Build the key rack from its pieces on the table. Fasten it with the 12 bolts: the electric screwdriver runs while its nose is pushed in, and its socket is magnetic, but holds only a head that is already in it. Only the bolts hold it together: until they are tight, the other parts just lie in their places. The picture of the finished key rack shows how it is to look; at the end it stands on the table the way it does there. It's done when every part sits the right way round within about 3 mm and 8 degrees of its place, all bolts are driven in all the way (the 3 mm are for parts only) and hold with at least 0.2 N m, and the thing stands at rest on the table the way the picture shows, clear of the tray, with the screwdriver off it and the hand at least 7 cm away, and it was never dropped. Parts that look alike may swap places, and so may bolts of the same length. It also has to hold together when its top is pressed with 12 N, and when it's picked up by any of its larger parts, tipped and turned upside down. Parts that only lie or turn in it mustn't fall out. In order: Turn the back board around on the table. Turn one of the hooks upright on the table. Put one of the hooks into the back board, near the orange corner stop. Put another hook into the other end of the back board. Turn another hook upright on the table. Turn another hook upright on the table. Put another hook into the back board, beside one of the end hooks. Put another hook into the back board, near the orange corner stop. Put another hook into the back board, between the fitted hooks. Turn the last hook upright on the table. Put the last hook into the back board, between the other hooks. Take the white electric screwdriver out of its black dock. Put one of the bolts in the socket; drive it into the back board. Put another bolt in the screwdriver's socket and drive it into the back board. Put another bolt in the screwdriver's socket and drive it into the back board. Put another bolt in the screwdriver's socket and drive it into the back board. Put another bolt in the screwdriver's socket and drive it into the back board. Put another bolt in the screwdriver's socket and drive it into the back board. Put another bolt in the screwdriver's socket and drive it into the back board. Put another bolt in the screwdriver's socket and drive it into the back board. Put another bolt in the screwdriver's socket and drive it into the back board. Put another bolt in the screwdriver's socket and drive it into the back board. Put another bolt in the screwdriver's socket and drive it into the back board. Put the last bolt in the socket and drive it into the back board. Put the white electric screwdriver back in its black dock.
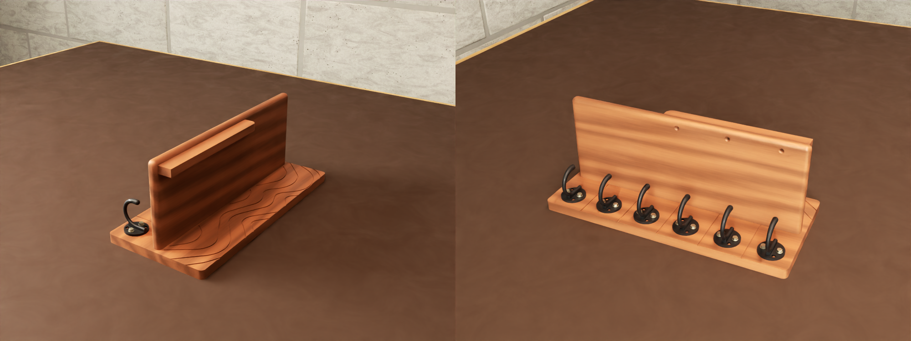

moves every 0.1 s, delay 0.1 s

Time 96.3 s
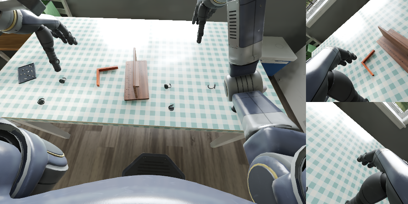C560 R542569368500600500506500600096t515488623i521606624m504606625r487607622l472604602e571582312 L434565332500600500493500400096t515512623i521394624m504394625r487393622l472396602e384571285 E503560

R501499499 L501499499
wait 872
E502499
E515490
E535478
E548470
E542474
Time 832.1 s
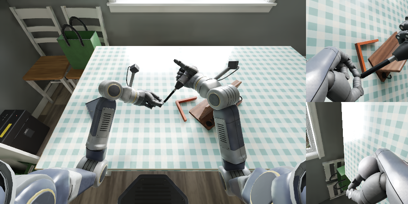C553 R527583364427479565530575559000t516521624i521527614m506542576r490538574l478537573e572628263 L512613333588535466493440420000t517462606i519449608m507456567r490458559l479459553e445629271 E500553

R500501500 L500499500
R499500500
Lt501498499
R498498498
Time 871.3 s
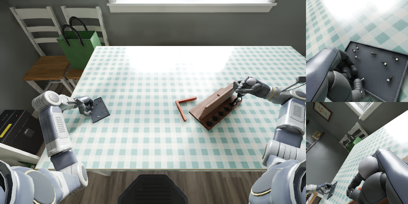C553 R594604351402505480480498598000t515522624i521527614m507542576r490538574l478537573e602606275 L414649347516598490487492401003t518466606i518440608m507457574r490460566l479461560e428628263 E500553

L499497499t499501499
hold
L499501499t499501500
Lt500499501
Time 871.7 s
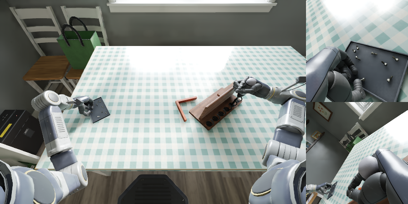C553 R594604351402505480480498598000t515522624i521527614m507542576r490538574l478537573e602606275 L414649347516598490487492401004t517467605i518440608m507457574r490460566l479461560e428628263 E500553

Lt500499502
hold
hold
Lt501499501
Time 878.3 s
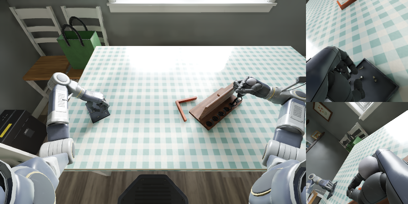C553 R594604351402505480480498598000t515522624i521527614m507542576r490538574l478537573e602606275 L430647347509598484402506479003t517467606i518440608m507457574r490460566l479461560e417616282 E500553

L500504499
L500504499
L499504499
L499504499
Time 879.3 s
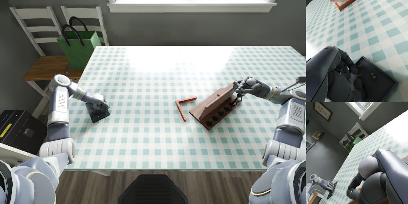C553 R594604351402505480480498598000t515522624i521527614m507542576r490538574l478537573e602606275 L430649347511598485402508482002t518465606i518440608m507457574r490460566l479461560e417616282 E500553

hold
Lt500502502
hold
hold
Lt499502502
Lt499502503
Lt499503503
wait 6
Lt499504502
hold
hold
Lt499501502i500502500
Lt500497500i501505500
L499503498
Lt500497500i501505500
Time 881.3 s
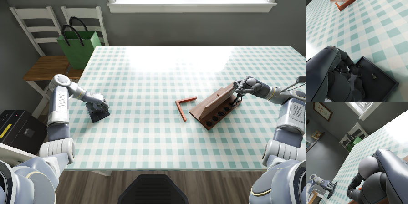C553 R594604351402505480480498598000t515522624i521527614m507542576r490538574l478537573e602606275 L430649347511598485402508482002t518466606i518441608m507457574r490460566l479461560e417616282 E500553

Lt500498501i500505500
Li500504500
Lt500498501
Lt500497501
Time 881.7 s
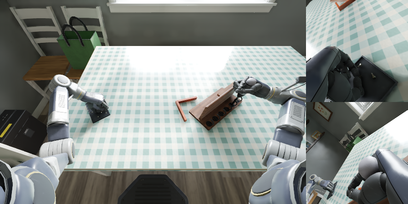C553 R594604351402505480480498598000t515522624i521527614m507542576r490538574l478537573e602606275 L430649347511598485402508482000t518462606i519448608m507457574r490460566l479461560e417616282 E500553

Lt500501500i500502499
Lt500499499i501504498m500500498r500500498l500500498
Lm500500497r500500497l501500497
Lm500500497
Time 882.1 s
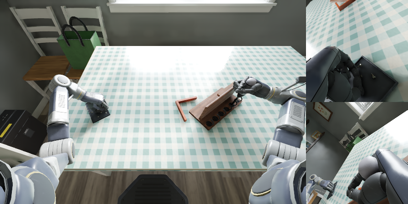C553 R594604351402505480480498598000t515522624i521527614m507542576r490538574l478537573e602606275 L430649347511598485402508482000t518461606i519448608m507457574r490460566l479461560e417616282 E500553

Lm500500497r500500497l501500497
L500502499m500500497r500500497
Lm500500497l500499498
L500499499r500499498
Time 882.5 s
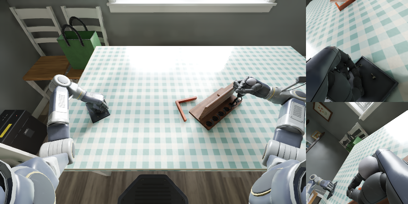C553 R594604351402505480480498598000t515522624i521527614m507542576r490538574l478537573e602606275 L430650347511598485402508482000t518462605i520449608m507457569r490460561l479461555e417616282 E500553

L501496499m500499498l500499499
L501493499t500497499
L500491499r499499499
L500489499e495497502
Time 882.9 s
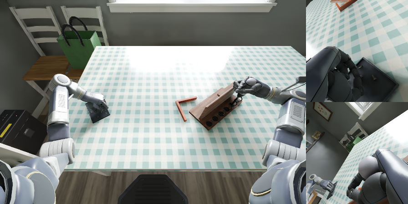C553 R594604351402505480480499598000t515522624i521527614m507542576r490538574l478537573e602606275 L430648347511598484402508482000t518462606i520449608m507456567r491459560l479460554e417616282 E500553

L500489499
L499493499
L499497499500500499500
Lt501497499
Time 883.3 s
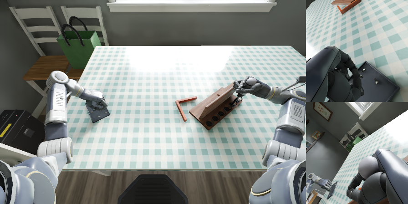C553 R594604351402505480480498598000t515522624i521527614m507542576r490538574l478537573e602606275 L430644347511598485402508482000t518462606i520449608m507456566r490459559l479460554e416615283 E500553

Ri503485486
hold
hold
hold
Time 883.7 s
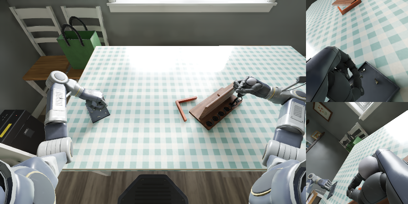C553 R594604351402505480480498598000t515522624i521527614m507542576r490538574l478537573e602606275 L430644347512598484402509482000t518462606i520449608m507456566r490459559l479460554e416615283 E500553

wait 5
Ri504484486
hold
hold
hold
hold
Lt501497498
Li500502499
hold
hold
Lt500497498
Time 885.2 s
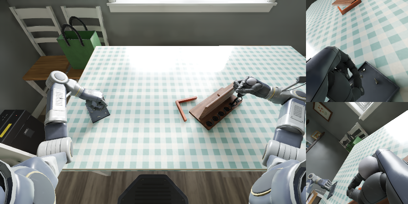C553 R594604351402505480480498598000t515522624i521528615m507542576r490538574l478537573e602606275 L430644347512598484402509482000t518462606i519449608m507456566r490459559l479460554e416615283 E500553

hold
hold
hold
hold
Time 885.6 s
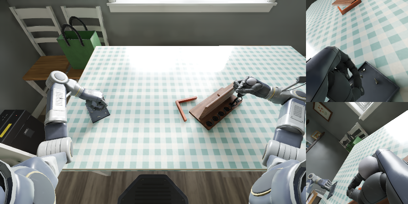C553 R594604351402505480480498598000t515522624i521528615m507542576r490538574l478537573e602606275 L430644347512598484402509482000t518462606i519449608m507456566r490459559l479460554e416615283 E500553

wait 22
R499494499 L500497499
R498487498 L500492499500499501500
R498480497 L506487498498495502500
R498474496 L514484496494489503500
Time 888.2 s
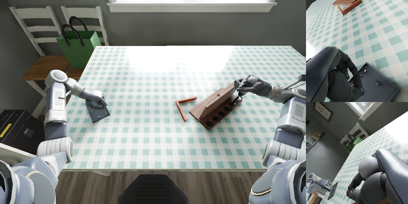C553 R593601351402505480480499598000t515522624i521527614m507542576r490538574l478537573e602606274 L431642347511598484402508480000t518462606i519449608m507456566r490459559l479460554e416615283 E500553

R498473492499502499500 L523484495491483504500t500496498
R496478486497506498500 L528485494489480505500
R487481488493511497500e494518474 L530487493488479504500
R475479495489516496500 L530489492487478503500
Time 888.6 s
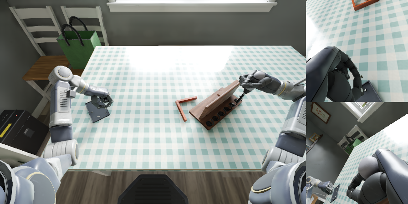C553 R592591348401506486487503599000t515522624i521527614m507542576r490538574l478537573e602609270 L441635344510596473410497456000t518462606i519449608m507456566r490459559l479460554e420618282 E500553

R466480503487519496500 L530490492487478502500
R462484509487521497500 L530492493486478501500
R464488512487521499500 L530493493486477500500
R468490513486521500500 L530492493486477499500
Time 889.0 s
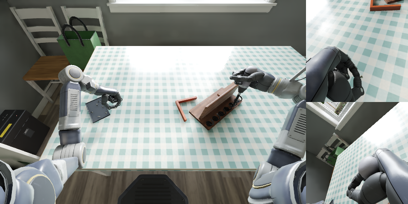C553 R579585351401509510512520597000t515522624i521527614m507542576r490538574l478537573e595618260 L453632341517590460427484433000t518462606i519449608m507456566r490459559l479460554e426621281 E500553

R470491513486521501500 L531491492487477498500
R470491512487521502500 L532491491487478497500
R472493511487520503500e501498508 L533491491487478495500
R473495511487520504500 L534491491487477494500
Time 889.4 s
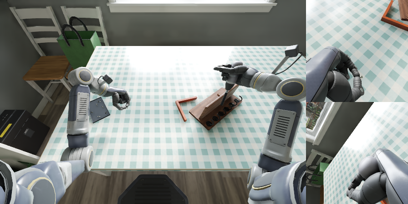C553 R567582358408512538540539583000t515522624i521527614m507542576r490538574l478537573e591621260 L468628338534580452452470417000t518462606i519449608m507456566r490459559l479460554e432623279 E500553

R476496510488520504500 L535492491487477493500
R477498508488519505500 L535493493488477492500
R478500506489519506500 L534492493489477491500
R478501505490519507500 L534492492490478491500
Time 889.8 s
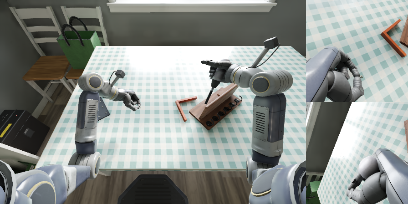C553 R555581364424516563559558557000t515522624i521527614m507542576r490538574l478537573e591619267 L486623334561565455482456412000t518462606i519449608m507456566r490459559l479460554e438626275 E500553

R477502504491518507500 L535491492491478490500
R476504504491517507500e492490527 L536491492492478489500
R475505504492515507500 L534490494494481490500
R473505504493513507500 L530488498495485492500
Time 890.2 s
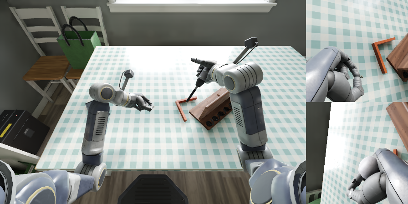C553 R546583367441517579563570532000t515522624i521527614m507542576r490538574l478537573e587616277 L503619332582549471502446416000t518462606i519449608m507456566r490459559l479460554e444630267 E500553

R472505506495510505500 L523488502497491495500
R474506508496507503500 L515490505499496498500
R479507505e483501511 L508493504
R485507498
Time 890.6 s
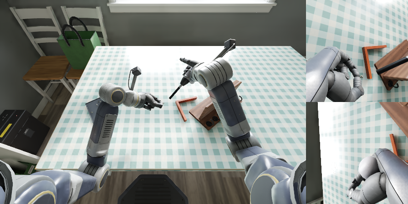C553 R535586370451518585562576519000t515522624i521527614m507542576r490538574l478537573e580614287 L512615334588543479509442419000t518462606i519449608m507456566r490459559l479460554e446630267 E500553

R491506494499500500500
L500499498
hold
R500499499
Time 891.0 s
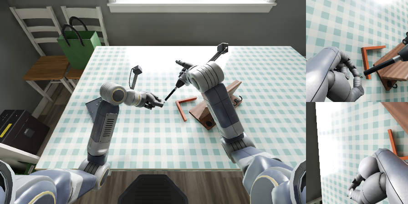C553 R532589369451518585562576519000t515522624i521527614m507542576r490538574l478537573e577615287 L513614334588543479509442419000t518462606i519449608m507456566r490459559l479460554e446629269 E500553

hold
hold
hold
hold
R500499498499500500500
hold
hold
hold
hold
hold
hold
hold
hold
hold
hold
hold
hold
hold
hold
Ri503485486
hold
hold
hold
hold
hold
hold
hold
hold
hold
hold
hold
hold
hold
hold
hold
hold
hold
hold
hold
hold
hold
hold
hold
hold
hold
hold
hold
hold
hold
hold
hold
hold
hold
hold
hold
hold
hold
hold
hold
hold
hold
Ri504484486
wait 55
R500501499498501499500
R500503499
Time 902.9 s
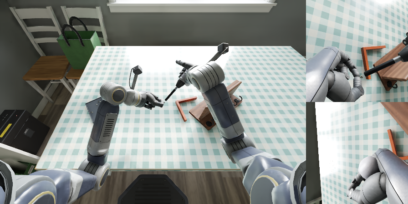C553 R532589369451519585561577519000t515522624i521527614m507542576r490538574l478537573e577615286 L513614334588543479509442419000t518462606i519449608m507456566r490459559l479460554e446629269 E500553

R499503498498502499500e493504500
R499502498
R499500498e492504500
R499500498
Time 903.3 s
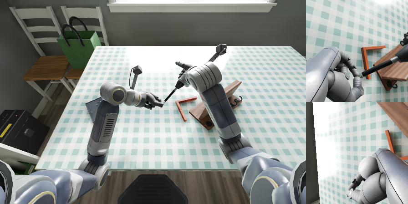C553 R532590369453521586563576516000t515522624i521527614m507542576r490538574l478537573e574616286 L512614334588543479509442419000t518462606i519449608m507456566r490459559l479460554e446629269 E500553

hold
R499499499
hold
hold
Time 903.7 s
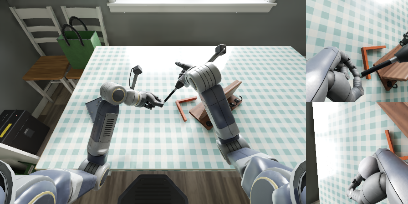C553 R532590369453521586563576516000t515522624i521527614m507542576r490538574l478537573e573617286 L513614334588543479509442419000t518462606i519449608m507456566r490459559l479460554e446629269 E500553

R498498499
R499498498
R500499497
hold
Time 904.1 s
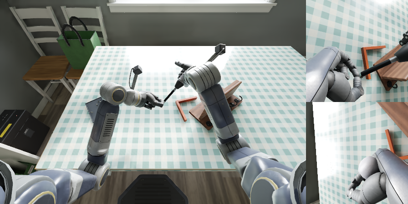C553 R531590369453521586563576516000t515522624i521527614m507542576r490538574l478537573e573617286 L512614334588543479509442419000t518462606i519449608m507456566r490459559l479460554e446629269 E500553

R500500498
hold
R499500500
R498499500
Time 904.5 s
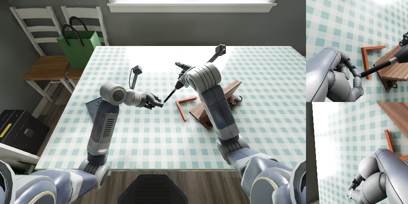C553 R532591368453521586563576516000t515522624i521527614m507542576r490538574l478537573e573617286 L512614334588543479509442419000t518462606i519449608m507456566r490459559l479460554e446629269 E500553

R499498499
R500498498
hold
R500499498
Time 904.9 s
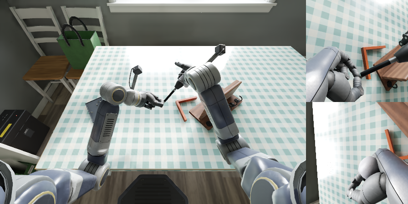C553 R531591369453521586563576516000t515522624i521527614m507542576r490538574l478537573e573617286 L513614334588543479509442419000t518462606i519449608m507456566r490459559l479460554e446629269 E500553

R499500497
R498500497i503485486
Lt501497498
R499499499
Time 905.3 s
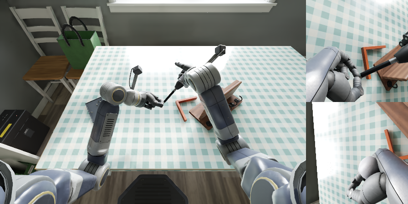C553 R531591368453521586563576516000t515522624i521527614m507542576r490538574l478537573e573618286 L512614334588543479509442419000t517462606i519449608m507456566r490459559l479460554e446629269 E500553

R500499500
R501498500
R502497500
R503497500
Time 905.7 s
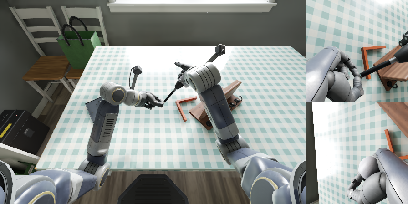C553 R531591369453521586563576516000t515522624i521527614m507542576r490538574l478537573e573617286 L512614334588543479509442419000t518462606i519449608m507456566r490459559l479460554e446629269 E500553

hold
R500499499
hold
hold
hold
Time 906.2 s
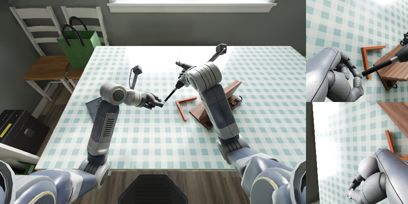C553 R532590369453521586563576516000t515522624i521527614m507542576r490538574l478537573e573617286 L513614334588543479509442419000t518462606i519449608m507456566r490459559l479460554e446629269 E500553

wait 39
R500499498498500499500
R500499498498501499500
R500500498498502499500
R501500497497502498500
